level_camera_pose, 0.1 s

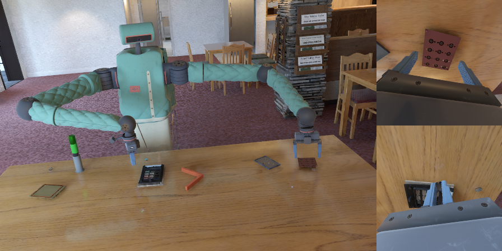R -343 749 1376, 0 100 0, -32 0 95, 14. L 543 777 1367, 6 99 -11, 97 -8 -24, 100. Base. Camera 828, -3 38 92, 100 8 0
R414687594500600500468500595014 L636694592506599489597492476100 B500500500

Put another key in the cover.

R427689594500600500486500599010
